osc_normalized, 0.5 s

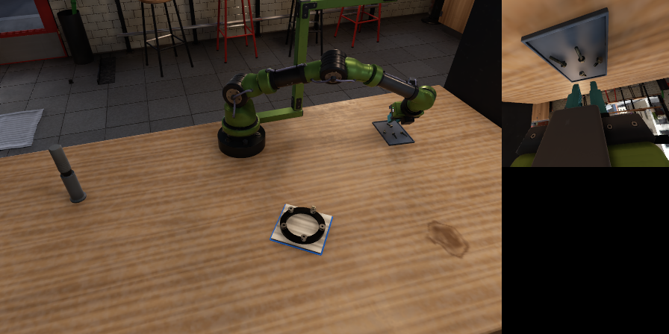R 84 552 55, -64 14 -75, -20 -98 0, 20. Camera 1023 -227 782, -74 19 -65, 26 96 -2

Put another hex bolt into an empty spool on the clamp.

[-0.006, 0.054, -0.070, -0.005, -0.005, 0.351, 0.58]
